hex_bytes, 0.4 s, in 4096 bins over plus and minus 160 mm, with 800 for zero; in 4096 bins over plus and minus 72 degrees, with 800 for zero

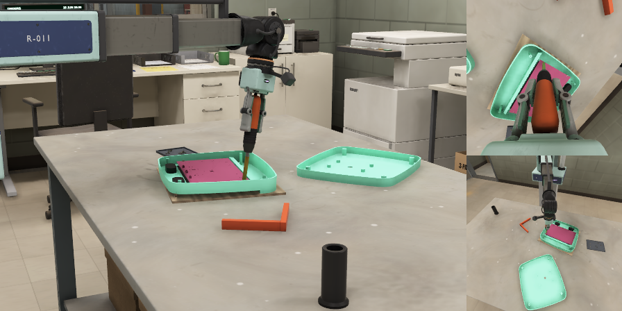R 40 311 1601, -15 97 -16, -65 -22 -73, 30. Base. Camera 473, 0 23 97, 100 1 0

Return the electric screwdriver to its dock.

7C87F38037DD82A747CAE800800800
